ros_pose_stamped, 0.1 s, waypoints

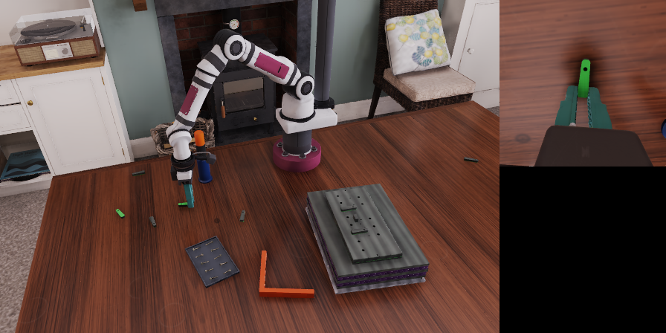R 142 -401 778, 0 0 -100, -98 19 0, 11. Camera 1127 -416 1604, -79 17 -59, 25 97 -5
pose: {position: {x: 0.1423, y: -0.4005, z: 0.7783}, orientation: {x: -0.637, y: 0.771, z: -0.001, w: 0.001}}
gripper: {position: 0.0113}

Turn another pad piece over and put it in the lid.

pose: {position: {x: 0.1607, y: -0.3951, z: 0.7999}, orientation: {x: -0.637, y: 0.771, z: -0.001, w: 0.000}}
gripper: {position: 0.0088}
